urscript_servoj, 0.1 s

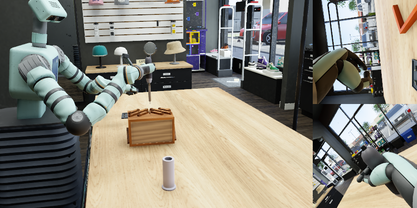R joints 39 45 -14 116 72 -37 96, 551 -99 337, 11 99 -1, 99 -11 2, 0, tips 11 45 98, 17 26 97, 5 35 64. L joints 40 37 -52 128 9 -109 56, 502 147 145, 62 54 -56, -77 54 -34, 0, tips 14 -31 91, 15 -48 92, 5 -37 60. Torso joints 210. Base. Camera 354 -1507 543, 16 95 -27, 99 -17 -3
servoj([0.6811, 0.7799, -0.2503, 2.0167, 1.2650, -0.6401, 1.6705]) # right
rq_move(255) # right
set_thumb([0.011, 0.045, 0.098]) # right
set_index([0.017, 0.026, 0.097]) # right
set_middle([0.005, 0.035, 0.064]) # right
servoj([0.6918, 0.6498, -0.9110, 2.2342, 0.1495, -1.9010, 0.9753]) # left
rq_move(255) # left
set_thumb([0.014, -0.031, 0.091]) # left
set_index([0.015, -0.048, 0.092]) # left
set_middle([0.005, -0.037, 0.060]) # left
set_torso([0.210])
set_base([0.000, 0.000, 0.0000])

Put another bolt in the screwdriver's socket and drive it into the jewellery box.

servoj([0.6574, 0.7789, -0.2438, 2.0117, 1.2398, -0.6384, 1.6677]) # right
set_thumb([0.019, 0.058, 0.092]) # right
set_index([0.019, 0.015, 0.089]) # right
set_middle([0.005, 0.036, 0.062]) # right
servoj([0.6443, 0.6734, -0.8594, 2.2430, 0.1747, -1.8337, 1.0722]) # left
set_thumb([0.015, -0.030, 0.090]) # left
set_middle([0.005, -0.037, 0.062]) # left
set_base([0.000, 0.000, -0.0001])
